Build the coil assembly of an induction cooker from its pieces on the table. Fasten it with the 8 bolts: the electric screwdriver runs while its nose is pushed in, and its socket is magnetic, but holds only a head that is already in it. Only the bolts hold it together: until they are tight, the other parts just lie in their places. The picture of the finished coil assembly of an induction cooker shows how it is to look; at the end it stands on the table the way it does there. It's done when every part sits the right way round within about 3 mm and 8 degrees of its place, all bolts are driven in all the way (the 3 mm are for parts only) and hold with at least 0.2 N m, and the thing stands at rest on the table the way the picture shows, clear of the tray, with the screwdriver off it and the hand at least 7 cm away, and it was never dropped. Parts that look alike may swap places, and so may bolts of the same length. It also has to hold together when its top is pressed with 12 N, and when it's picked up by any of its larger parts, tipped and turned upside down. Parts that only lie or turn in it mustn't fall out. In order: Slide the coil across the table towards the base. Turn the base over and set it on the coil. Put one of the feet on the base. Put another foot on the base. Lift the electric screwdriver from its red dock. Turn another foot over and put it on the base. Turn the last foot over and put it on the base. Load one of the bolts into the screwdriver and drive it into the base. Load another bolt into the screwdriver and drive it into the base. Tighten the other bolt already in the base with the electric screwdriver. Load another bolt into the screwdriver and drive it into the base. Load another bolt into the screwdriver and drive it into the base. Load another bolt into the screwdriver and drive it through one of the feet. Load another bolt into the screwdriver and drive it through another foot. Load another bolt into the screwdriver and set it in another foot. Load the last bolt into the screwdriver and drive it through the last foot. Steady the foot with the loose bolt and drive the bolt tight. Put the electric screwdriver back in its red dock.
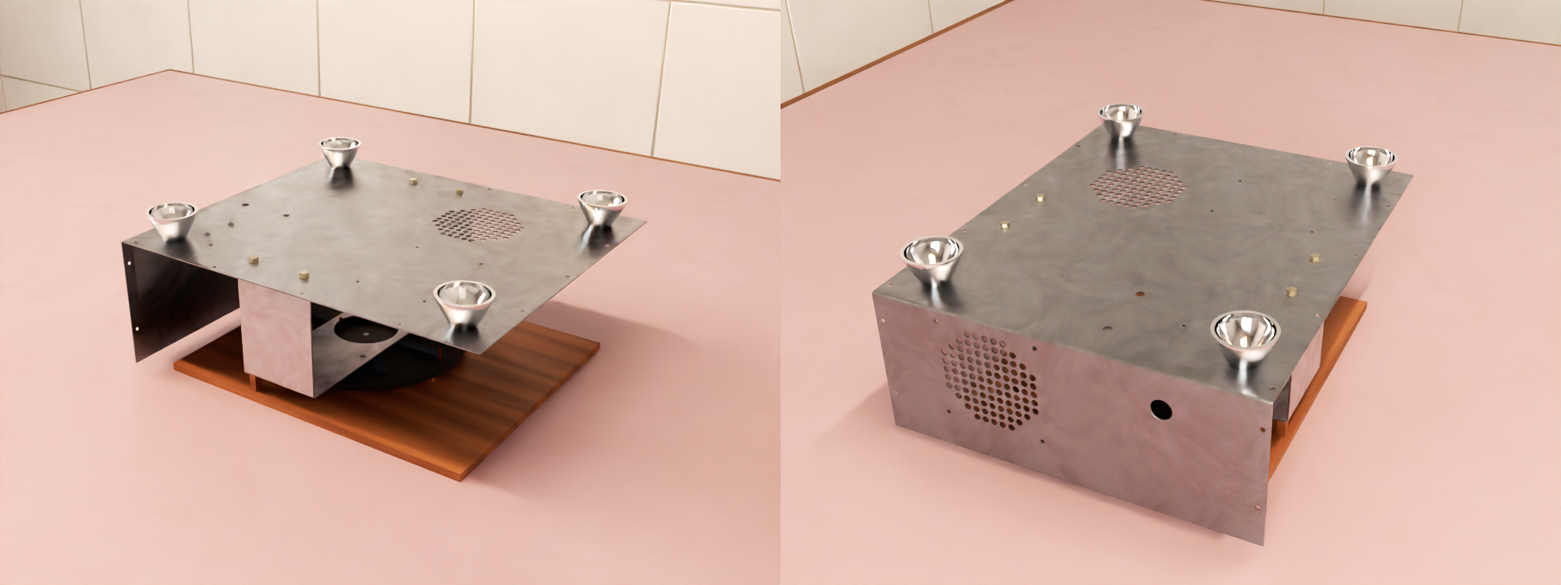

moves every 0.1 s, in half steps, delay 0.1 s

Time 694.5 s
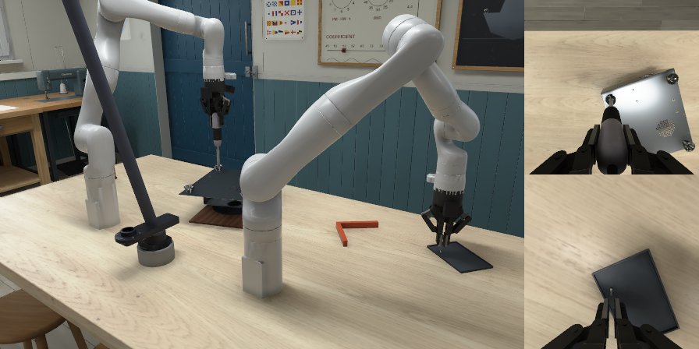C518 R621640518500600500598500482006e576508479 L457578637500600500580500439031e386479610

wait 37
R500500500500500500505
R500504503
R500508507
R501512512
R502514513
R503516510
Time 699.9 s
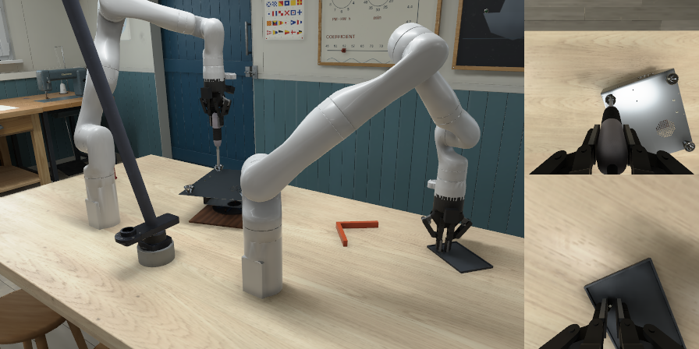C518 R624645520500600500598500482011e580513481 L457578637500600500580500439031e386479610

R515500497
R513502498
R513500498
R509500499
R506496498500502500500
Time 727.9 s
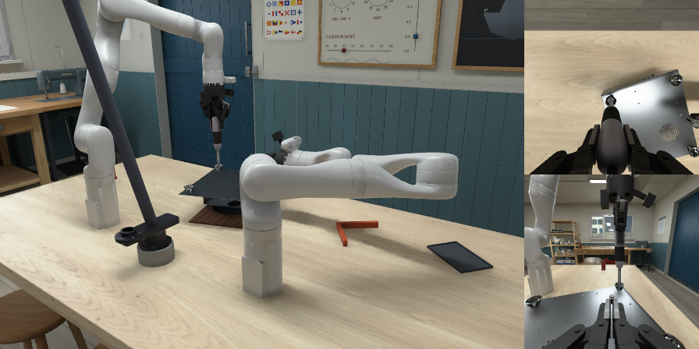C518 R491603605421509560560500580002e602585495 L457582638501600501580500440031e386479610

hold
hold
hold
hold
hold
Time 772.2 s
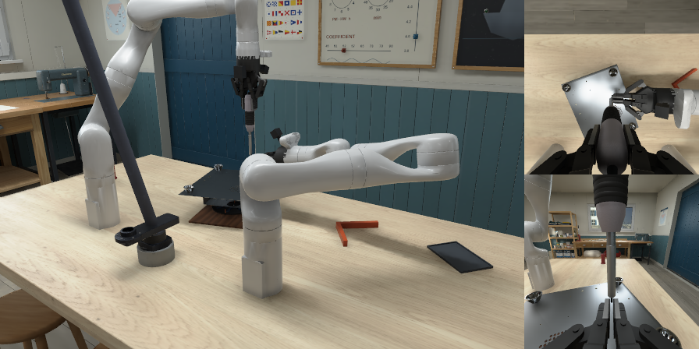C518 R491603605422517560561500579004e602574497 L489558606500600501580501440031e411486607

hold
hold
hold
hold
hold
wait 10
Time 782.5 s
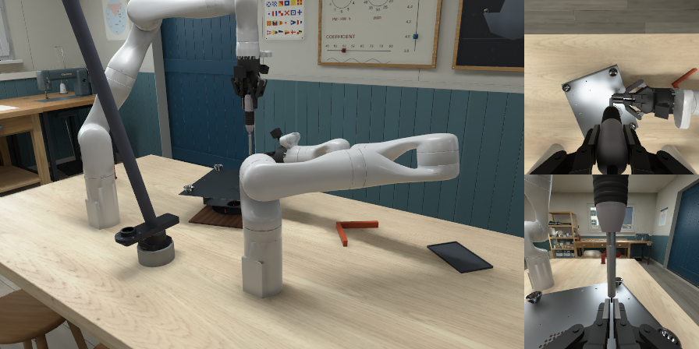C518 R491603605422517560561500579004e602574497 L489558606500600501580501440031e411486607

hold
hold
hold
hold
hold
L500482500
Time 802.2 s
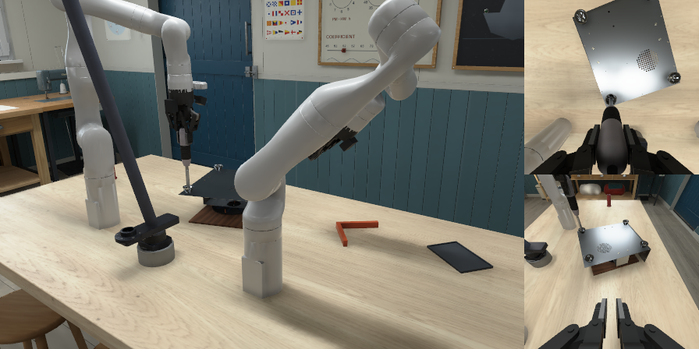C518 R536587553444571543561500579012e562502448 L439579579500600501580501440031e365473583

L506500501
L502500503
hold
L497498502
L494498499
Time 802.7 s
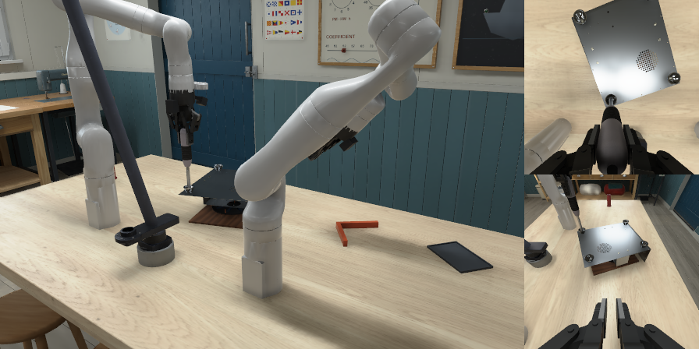C518 R536587553444571543561500579012e562502448 L439580580500600501580501439031e365473583

L498500497
L501500494
L503498498
L503498500
L502500503
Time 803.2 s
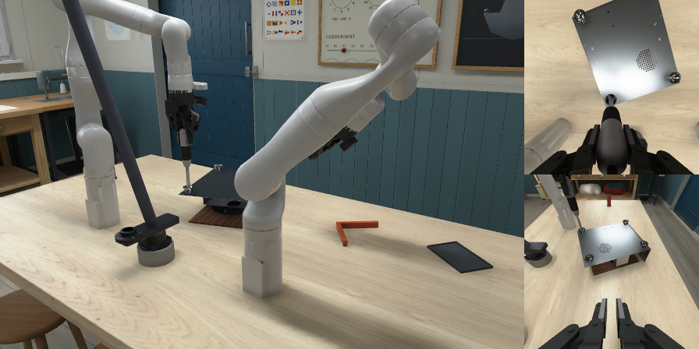C518 R536587553444571543561500579012e562502448 L439580579499600501580501439031e365473583

L498500504
hold
L496500501
L499500498500500500500
L499500496
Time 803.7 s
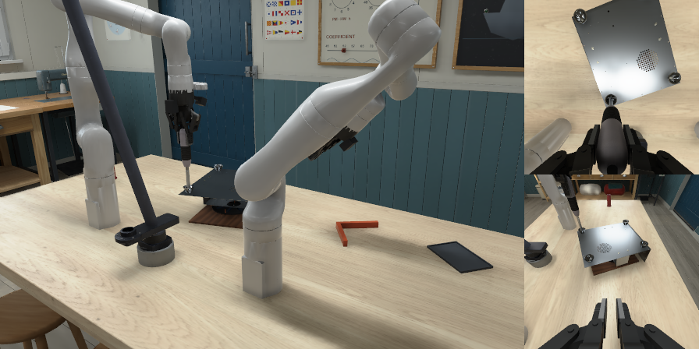C518 R536587553444571543561500579012e562502448 L438580579500600501580501440031e364473583

L502500496
L503500500
hold
hold
L499500498
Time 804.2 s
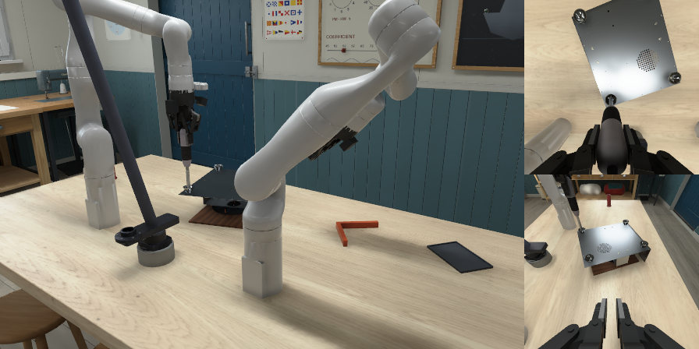C518 R536587553444571543561500579012e562502448 L439580579499600501580501440031e365473583

hold
hold
hold
hold
hold
hold
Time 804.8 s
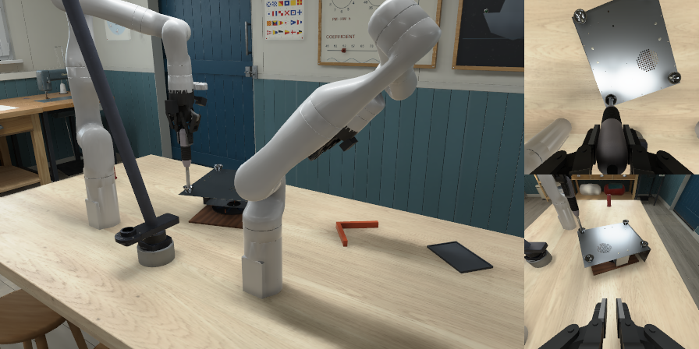C518 R536587553444571543561500579012e562502448 L439580579500600501580501439031e365473583

hold
hold
hold
hold
hold
hold
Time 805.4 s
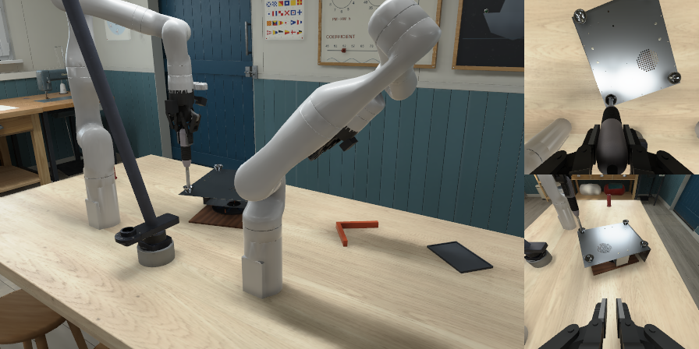C518 R536587553444571543561500579012e562502448 L439580579500600501580501439031e365473583

hold
hold
hold
hold
hold
hold
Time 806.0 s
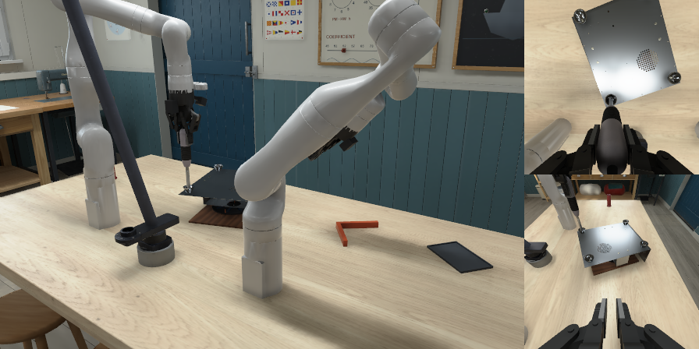C518 R536587553444571543561500579012e562502448 L439580579500600501580501439031e365473583

hold
hold
hold
hold
hold
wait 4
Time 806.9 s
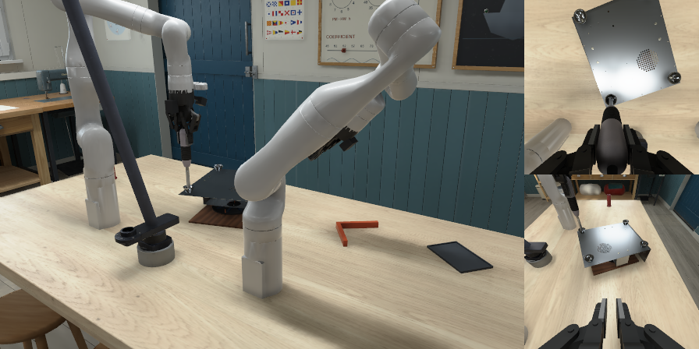C518 R536587553444571543561500579012e562502448 L439580579500600501580501439031e365473583

hold
hold
hold
hold
hold
hold
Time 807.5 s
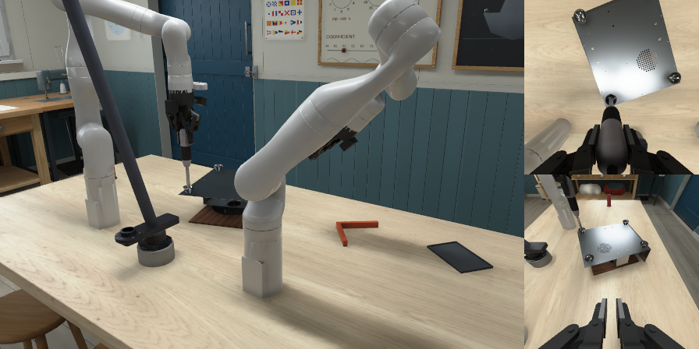C518 R536587553444571543561500579012e562502448 L439580579500600501580501439031e365473583

hold
hold
hold
hold
hold
hold
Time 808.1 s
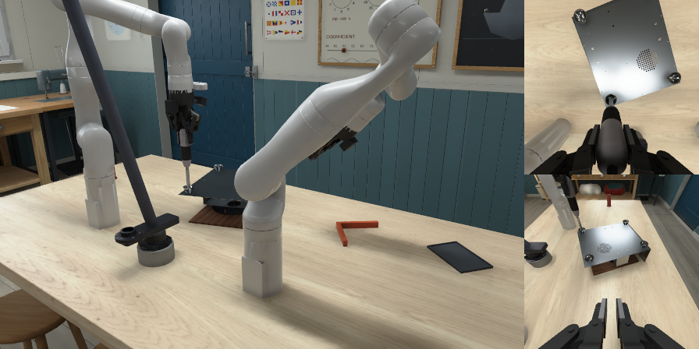C518 R536587553444571543561500579012e562502448 L439580579500600501580501439031e365473583

hold
hold
hold
hold
hold
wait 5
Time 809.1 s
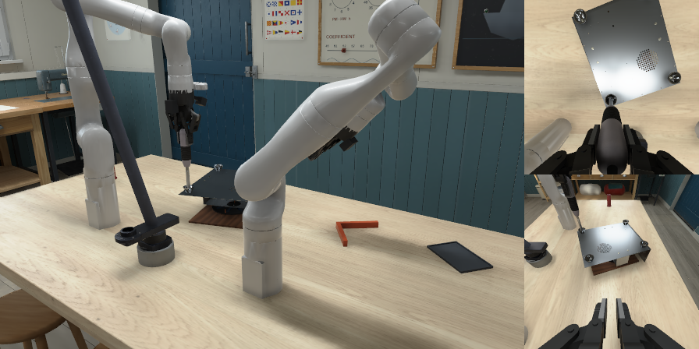C518 R536587553444571543561500579012e562502448 L439580579500600501580501439031e365473583

hold
hold
hold
hold
L500504500
L500508500
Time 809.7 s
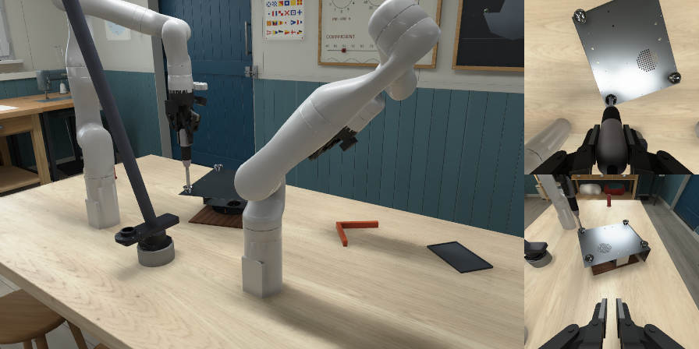C518 R536587553444571543561500579012e562502448 L439580579500600501580501439031e365473583

L500510500
L500510500
hold
hold
hold
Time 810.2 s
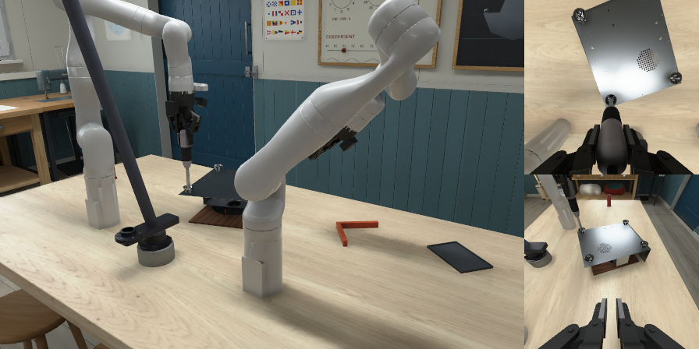C518 R536587553444571543561500579012e562502448 L439581579499600501580501440031e366473584

hold
L500508500
hold
hold
hold
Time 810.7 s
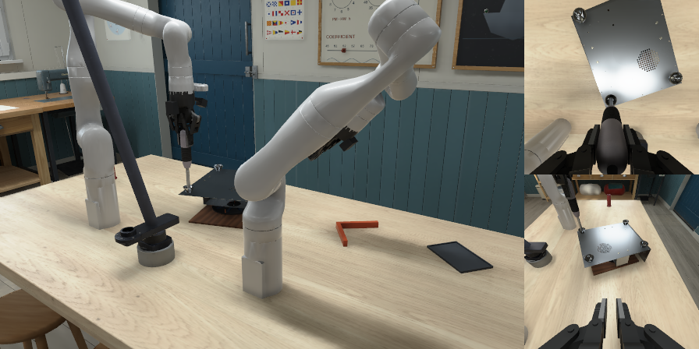C518 R536587553444571543561500579012e562502448 L439581579499600501580501440031e366473584

hold
hold
hold
L499508498
hold
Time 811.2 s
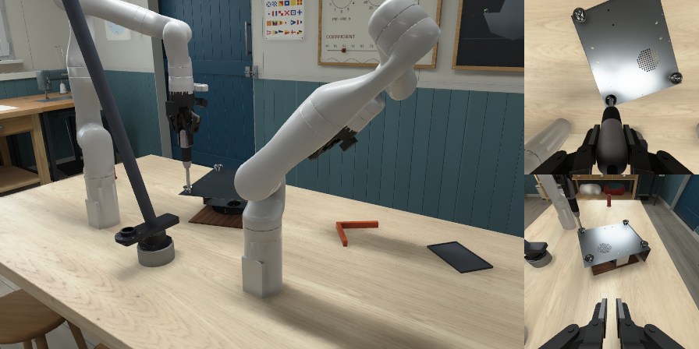C518 R536587553444571543561500579012e562502448 L439581579499600501580501440031e366473584

hold
hold
hold
hold
hold
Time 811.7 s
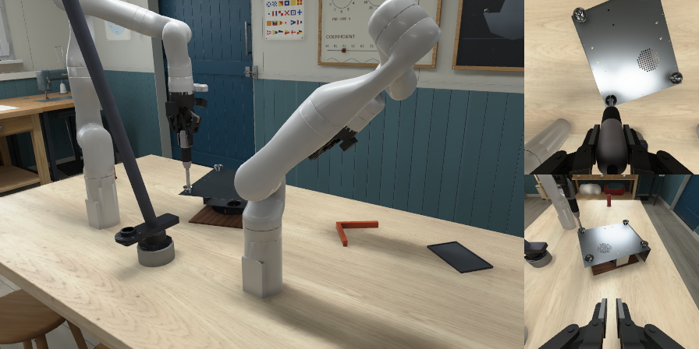C518 R536587553444571543561500579012e562502448 L439581579499600502580501440031e366473584

hold
L500508500
hold
hold
L500506500
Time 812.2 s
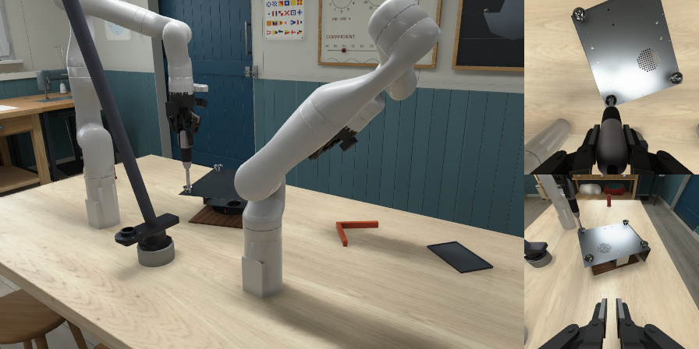C518 R536587553444571543561500579012e562502448 L439581579499600501580501440031e366473584

hold
hold
hold
hold
hold
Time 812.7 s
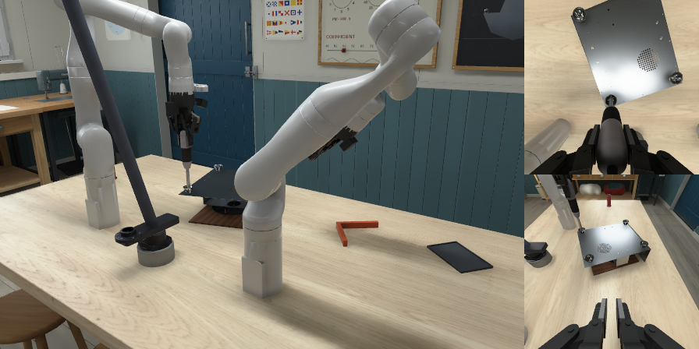C518 R536587553444571543561500579012e562502448 L439581579499600501580501440031e366473584

L500506500
hold
hold
hold
L500506500
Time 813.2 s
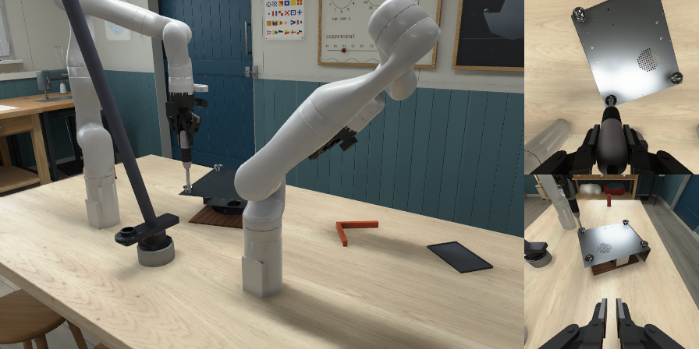C518 R536587553444571543561500579012e562502448 L439581579499600501580501440031e366473584

hold
hold
L499506498
hold
hold
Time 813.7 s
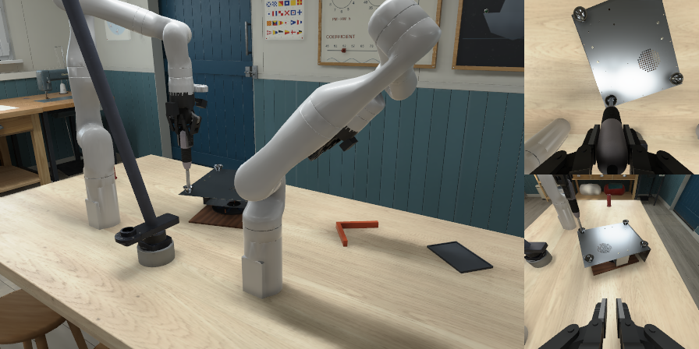C518 R536587553444571543561500579012e562502448 L439582579499600501580501440031e366473584

L500506500
hold
hold
hold
hold
hold
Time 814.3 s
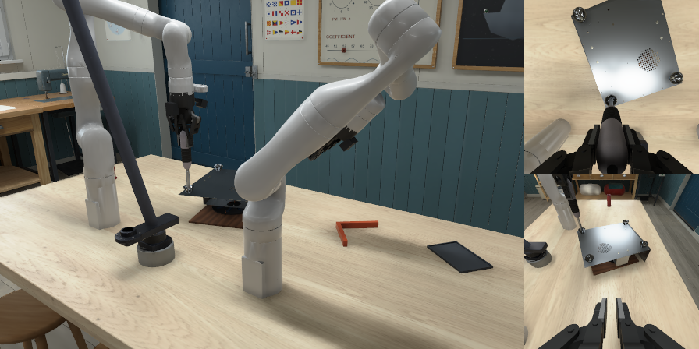C518 R536587553444571543561500579012e562502448 L439582579499600501580501440031e366473584

hold
hold
hold
hold
hold
hold
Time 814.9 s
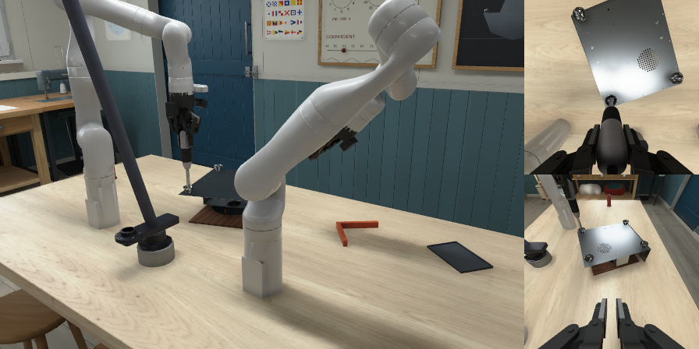C518 R536587553444571543561500579012e562502448 L439582579499600501580501440031e366473584

hold
hold
hold
hold
hold
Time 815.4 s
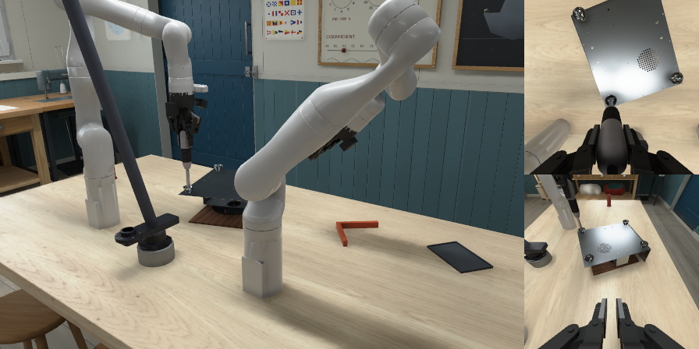C518 R536587553444571543561500579012e562502448 L439582579499600501580501440031e366473584

hold
hold
hold
hold
hold
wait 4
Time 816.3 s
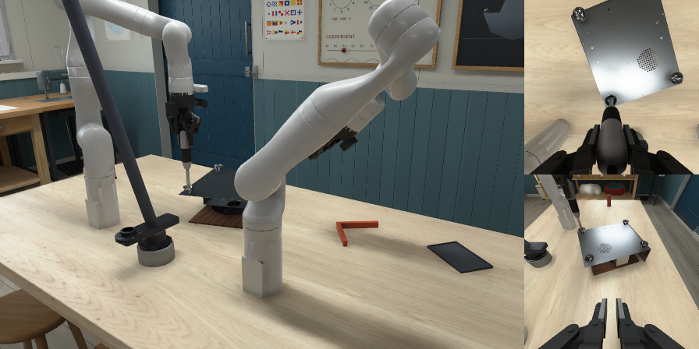C518 R536587553444571543561500579012e562502448 L439582579499600501580501440031e366473584

hold
hold
hold
hold
hold
hold
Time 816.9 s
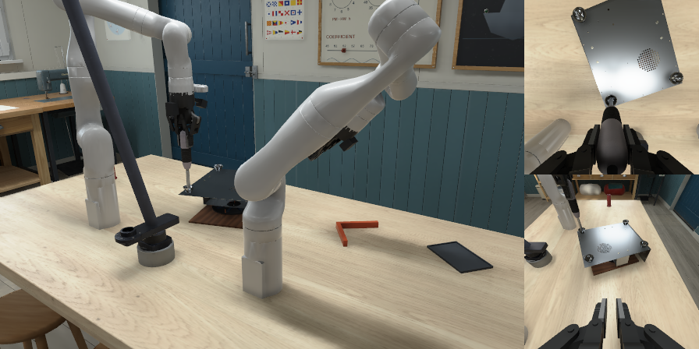C518 R536587553444571543561500579012e562502448 L439582579499600501580501440031e366473584

hold
hold
hold
hold
hold
hold
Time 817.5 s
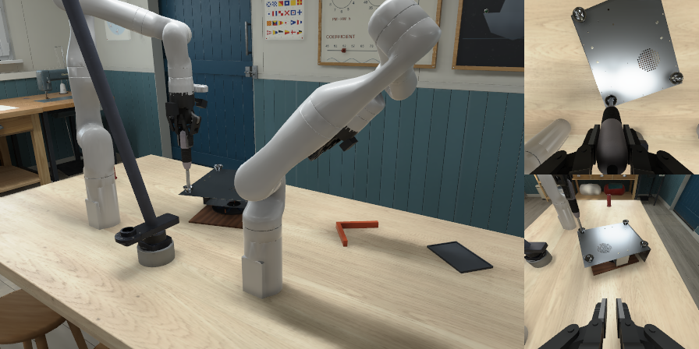C518 R536587553444571543561500579012e562502448 L439582579499600501580501440031e366473584

hold
hold
hold
hold
hold
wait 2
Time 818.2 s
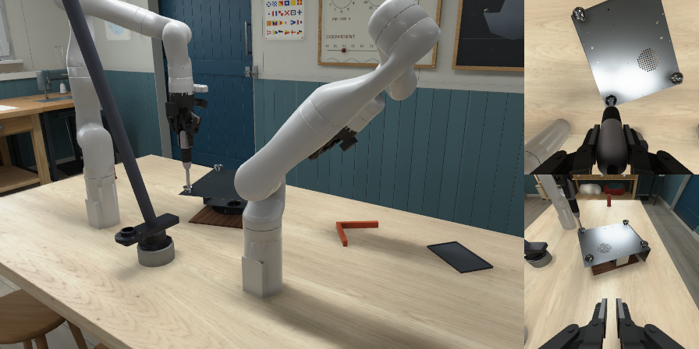C518 R536587553444571543561500579012e562502448 L439582579499600501580501440031e366473584

hold
hold
hold
hold
hold
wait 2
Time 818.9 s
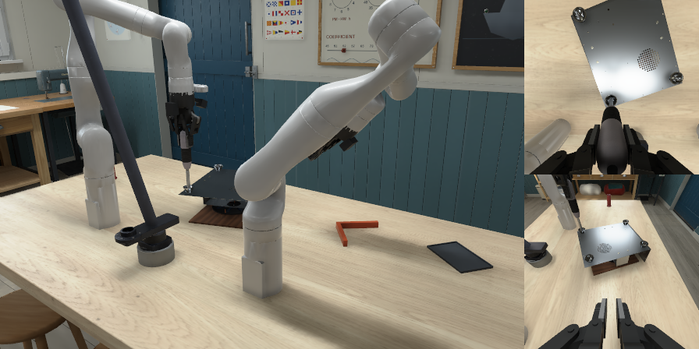C518 R536587553444571543561500579012e562502448 L439582579499600501580501440031e366473584

R498502504500500500506
R491504511501498502500 L499504498
R479508522502496503511 L499500498
R469512540502494503500 L500496500
R457516556501494504506 L500490500
